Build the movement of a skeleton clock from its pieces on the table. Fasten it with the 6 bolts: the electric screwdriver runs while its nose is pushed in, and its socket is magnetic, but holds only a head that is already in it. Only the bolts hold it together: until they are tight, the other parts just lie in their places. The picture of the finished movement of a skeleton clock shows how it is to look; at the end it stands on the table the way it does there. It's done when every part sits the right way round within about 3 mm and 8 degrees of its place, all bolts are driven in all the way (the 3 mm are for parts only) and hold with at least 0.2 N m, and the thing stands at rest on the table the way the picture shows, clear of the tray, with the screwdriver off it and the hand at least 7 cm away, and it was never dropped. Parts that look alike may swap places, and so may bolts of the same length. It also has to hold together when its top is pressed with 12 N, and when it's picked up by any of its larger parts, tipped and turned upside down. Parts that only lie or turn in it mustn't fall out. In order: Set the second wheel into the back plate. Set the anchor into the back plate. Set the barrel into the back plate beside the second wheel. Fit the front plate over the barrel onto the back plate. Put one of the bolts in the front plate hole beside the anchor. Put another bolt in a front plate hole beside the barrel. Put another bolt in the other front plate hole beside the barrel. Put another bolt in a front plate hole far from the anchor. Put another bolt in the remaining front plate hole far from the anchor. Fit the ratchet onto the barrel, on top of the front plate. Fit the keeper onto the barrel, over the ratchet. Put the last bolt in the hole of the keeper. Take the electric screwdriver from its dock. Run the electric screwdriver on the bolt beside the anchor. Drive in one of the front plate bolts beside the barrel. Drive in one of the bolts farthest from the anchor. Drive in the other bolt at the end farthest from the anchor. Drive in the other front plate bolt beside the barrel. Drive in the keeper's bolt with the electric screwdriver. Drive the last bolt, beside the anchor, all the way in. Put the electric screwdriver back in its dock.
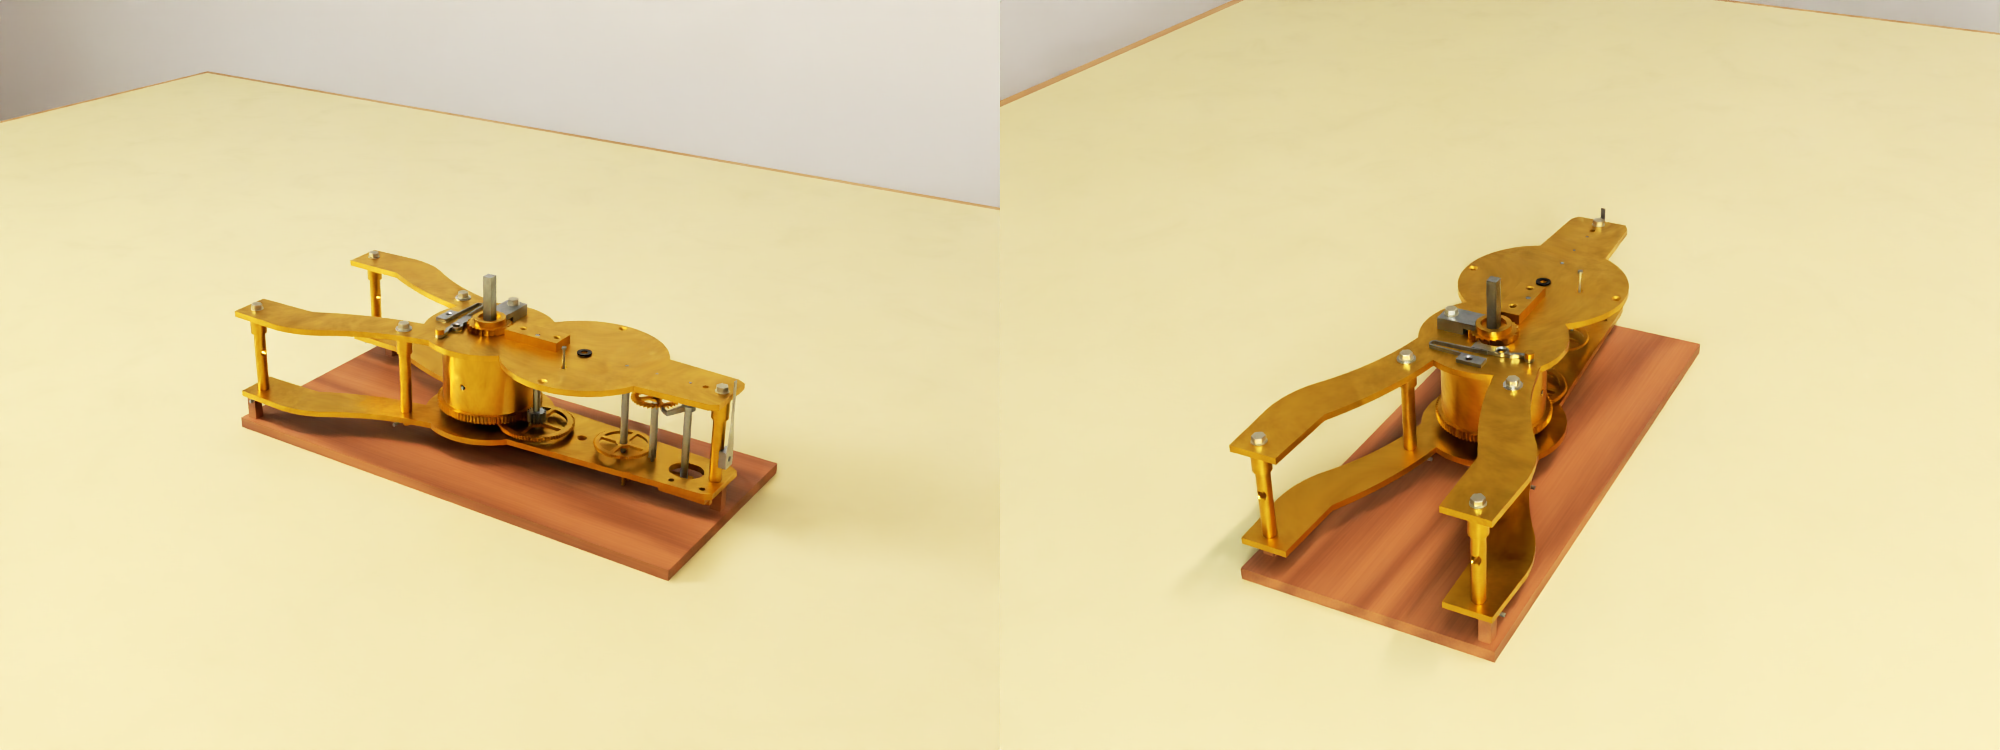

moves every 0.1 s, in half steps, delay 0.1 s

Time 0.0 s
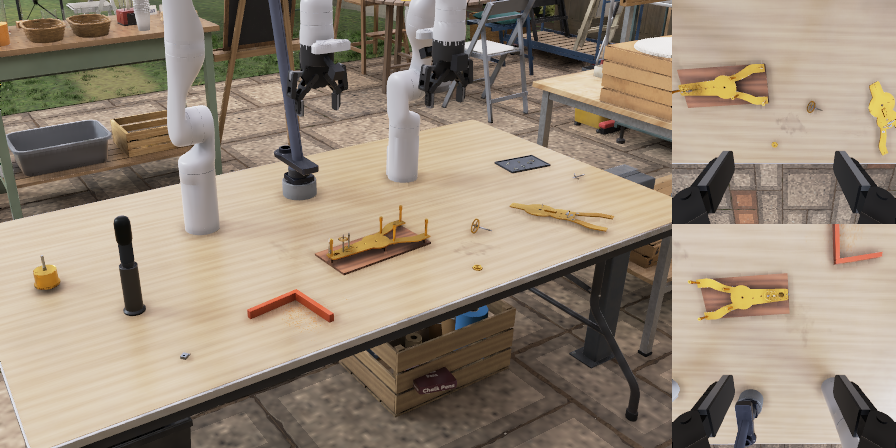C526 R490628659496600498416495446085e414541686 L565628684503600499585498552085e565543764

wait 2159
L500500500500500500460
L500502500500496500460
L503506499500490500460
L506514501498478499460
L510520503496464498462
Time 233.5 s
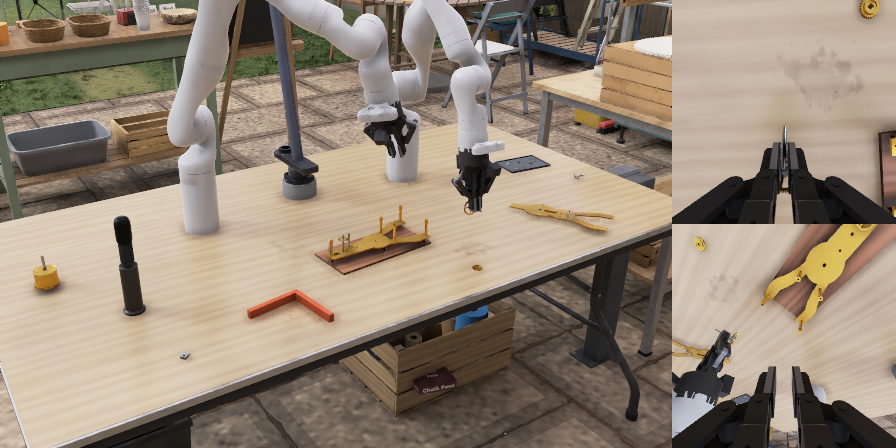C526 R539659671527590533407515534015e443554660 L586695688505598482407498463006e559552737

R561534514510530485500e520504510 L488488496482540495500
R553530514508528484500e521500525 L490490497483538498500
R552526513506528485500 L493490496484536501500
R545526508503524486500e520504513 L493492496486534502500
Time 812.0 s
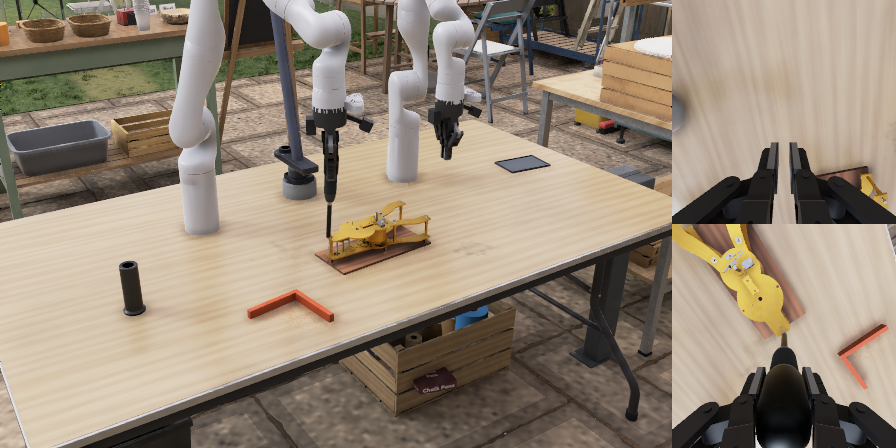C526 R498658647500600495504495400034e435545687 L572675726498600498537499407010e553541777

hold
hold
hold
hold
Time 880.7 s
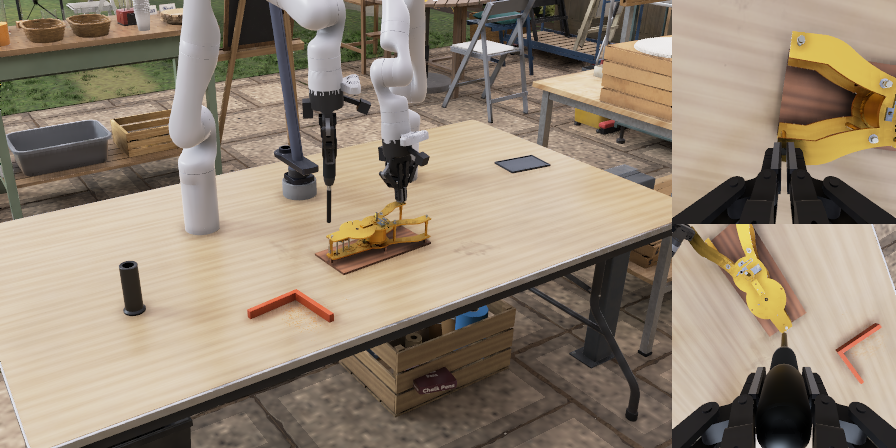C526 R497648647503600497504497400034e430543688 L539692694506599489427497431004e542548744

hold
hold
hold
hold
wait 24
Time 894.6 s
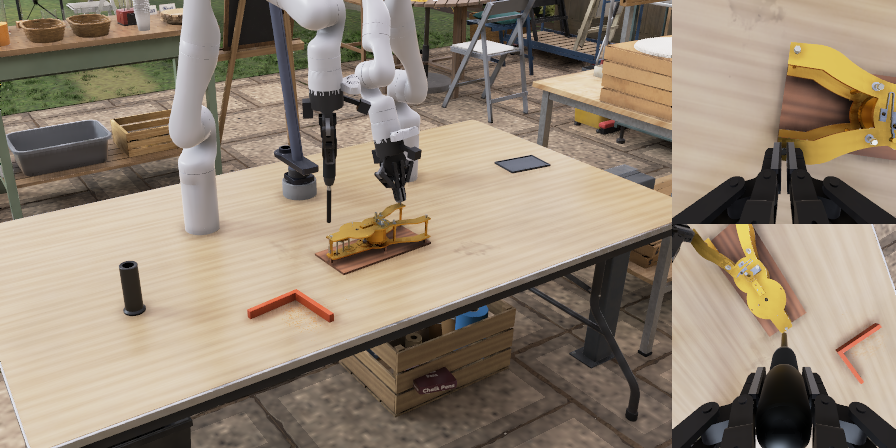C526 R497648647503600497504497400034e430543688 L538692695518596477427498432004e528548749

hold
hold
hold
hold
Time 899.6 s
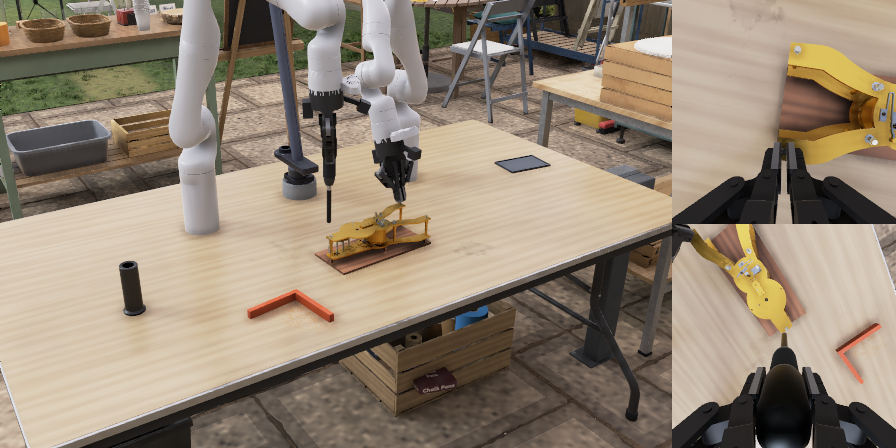C526 R497648647503600497504497400034e430543688 L538692695518596477427498432004e528548749

hold
hold
hold
hold
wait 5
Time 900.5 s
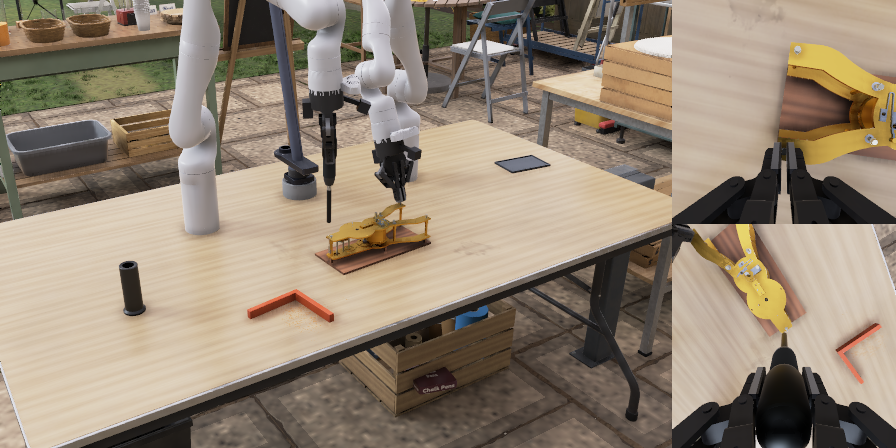C526 R497648647503600497504497400034e430543688 L538692695518596477427498432004e528548749

hold
hold
hold
hold
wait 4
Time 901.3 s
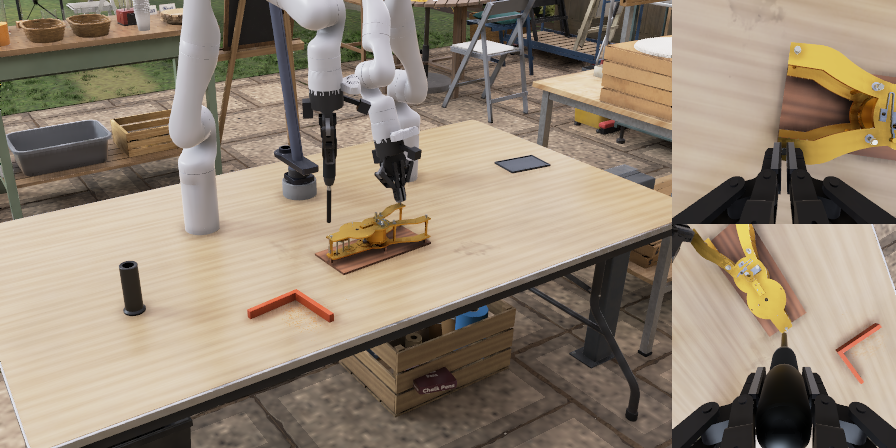C526 R497648647503600497504497400034e430543688 L538692695518596477427498432004e528548749

hold
hold
hold
hold
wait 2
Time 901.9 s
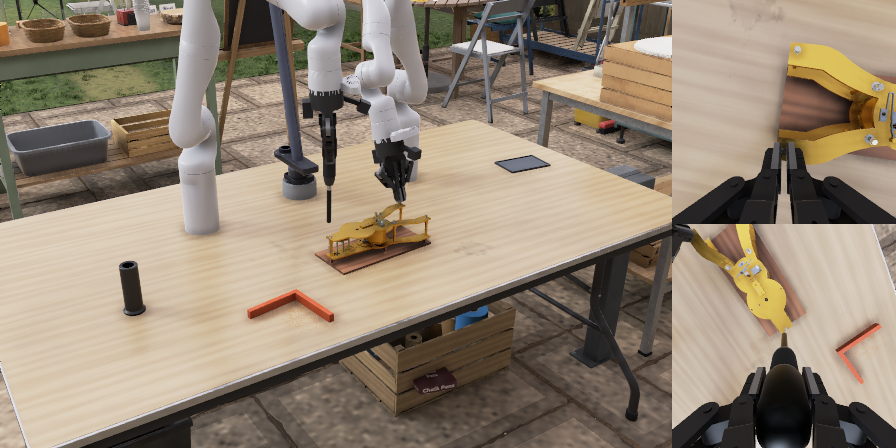C526 R497648647503600497504497400034e430543688 L538692695518596477427498432004e528548749

hold
hold
hold
hold
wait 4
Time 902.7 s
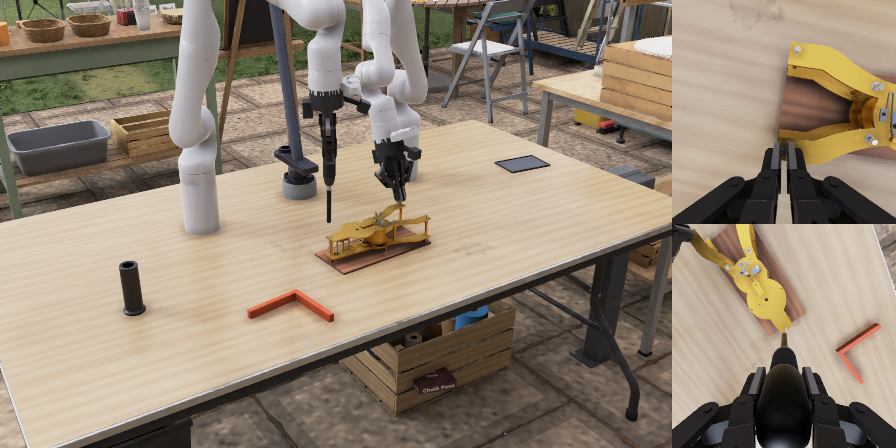C526 R497648647503600497504497400034e430543688 L538692695518596477427498432004e528548749

hold
hold
hold
hold
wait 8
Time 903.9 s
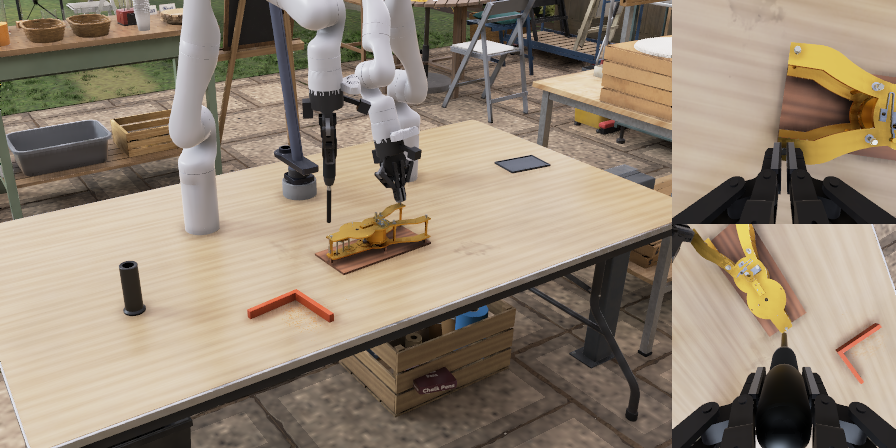C526 R497648647503600497504497400034e430543688 L538692695518596477427498432004e528548749

hold
hold
hold
hold
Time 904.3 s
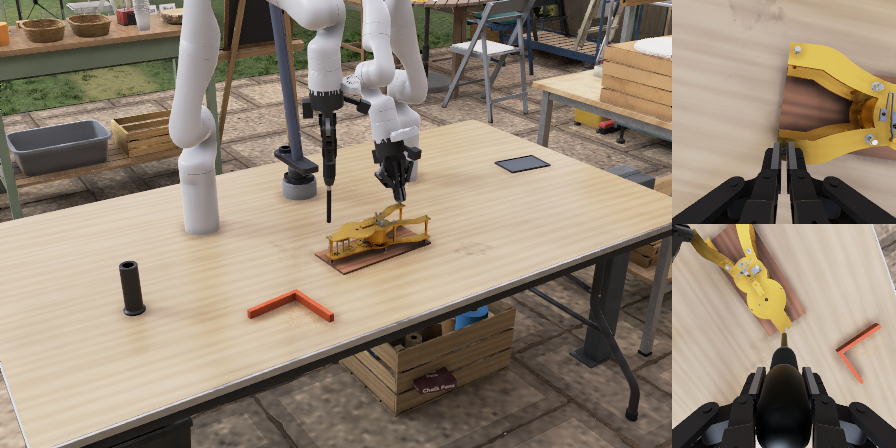C526 R497648647503600497504497400034e430543688 L538692695518596477427498432004e528548749

hold
hold
hold
hold
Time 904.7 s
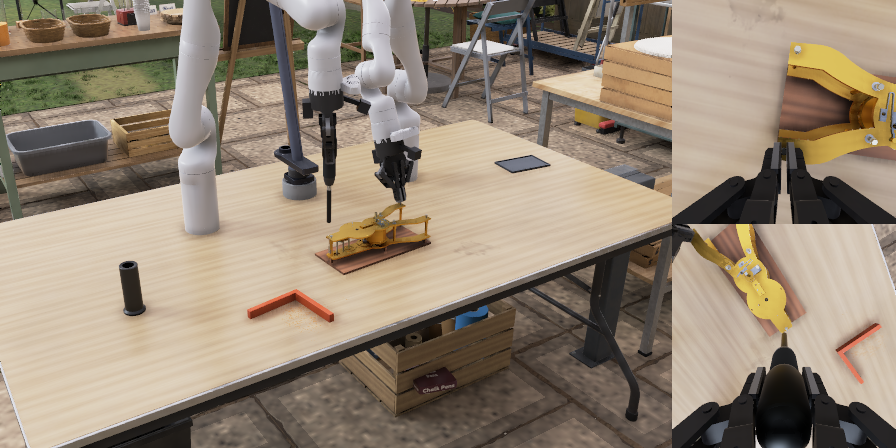C526 R497648647503600497504497400034e430543688 L538692695518596477427498432004e528548749

hold
hold
hold
hold
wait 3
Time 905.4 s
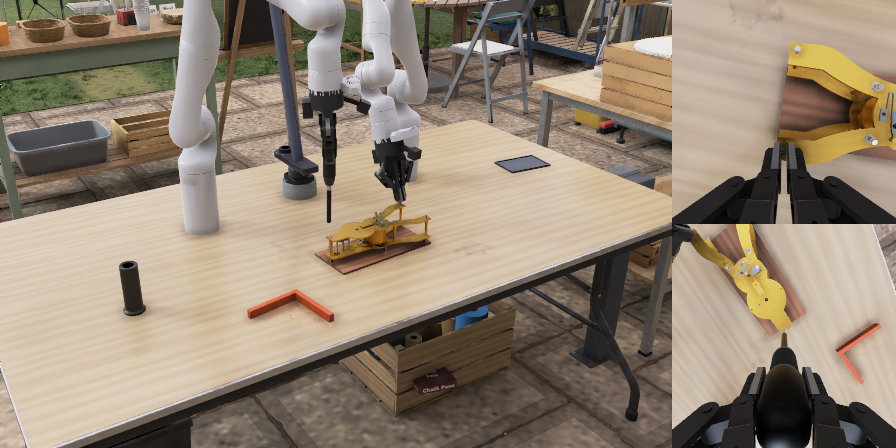C526 R497648647503600497504497400034e430543688 L538692695518596477427498432004e528548749

hold
hold
hold
hold
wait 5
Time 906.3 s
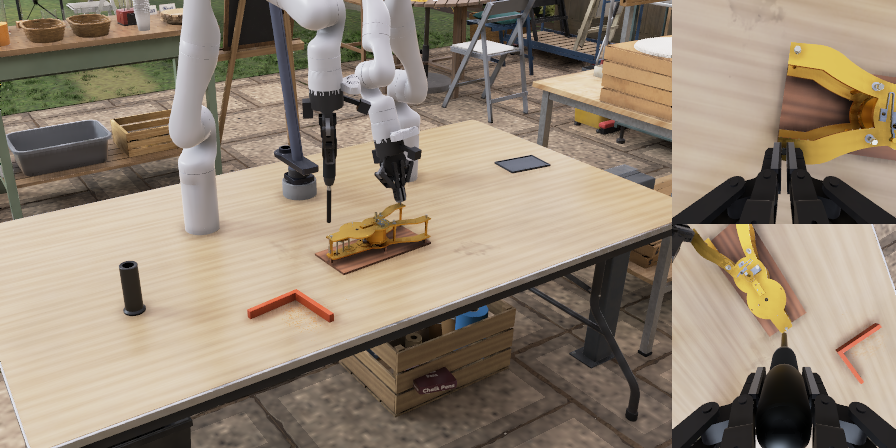C526 R497648647503600497504497400034e430543688 L538692695518596477427498432004e528548749

hold
hold
hold
hold
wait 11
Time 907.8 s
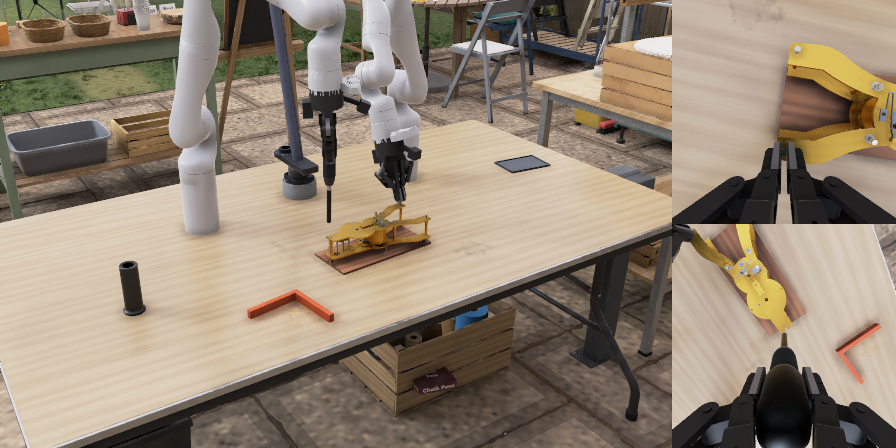C526 R497648647503600497504497400034e430543688 L538692695518596477427498432004e528548749

hold
hold
hold
hold
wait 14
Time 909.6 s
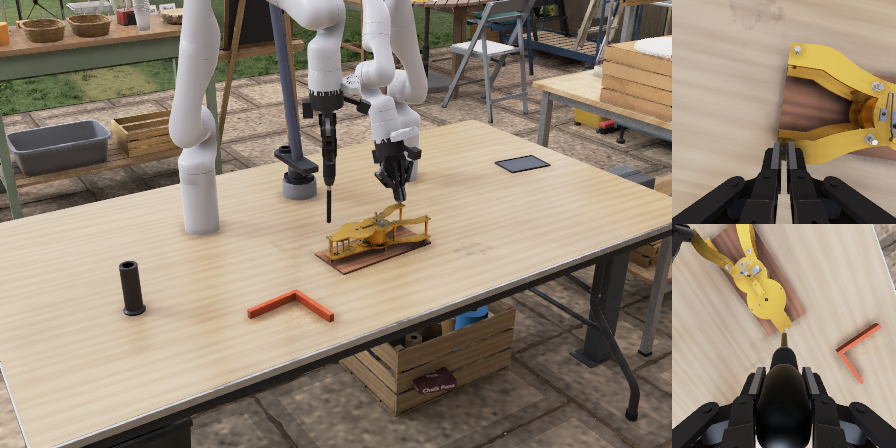C526 R497648647503600497504497400034e430543688 L538692695518596477427498432004e528548749

hold
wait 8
L500500500498500499500
L500500500496500498500
L499500502496500495500
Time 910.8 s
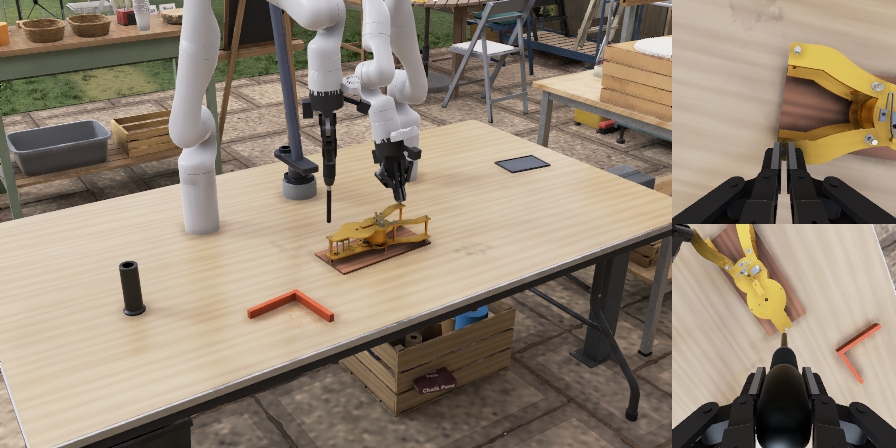C526 R497648647503600497504497400034e430543688 L538692695518595477427497432004e527549750

L499500502493500492500
L499502502491500491500
L500502500491500491500
L500502500492500494500
